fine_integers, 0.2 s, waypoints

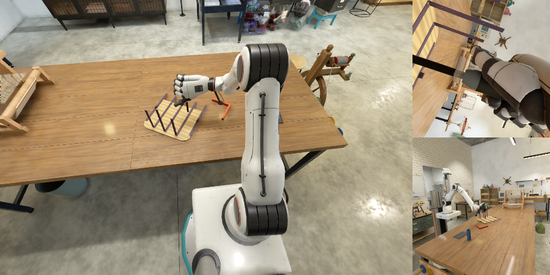R 737 219 194, 76 58 -28, -57 81 13, 0, tips 92 136 112, 31 63 110, 7 59 96, -17 61 86, -41 64 74. Base. Camera 11 149 789, 53 -6 -85, -12 -99 0
73668,21920,19357,-4792,18257,5489,0,9173,13625,11210,3144,6347,11013,729,5915,9558,-1673,6108,8580,-4129,6383,7440,0,0,0

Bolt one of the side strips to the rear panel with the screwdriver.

73763,21893,17597,-4654,18274,5415,0,9168,13644,11250,3179,6430,10582,720,6118,9315,-1694,6228,8503,-4131,6403,7420,-6,-14,0
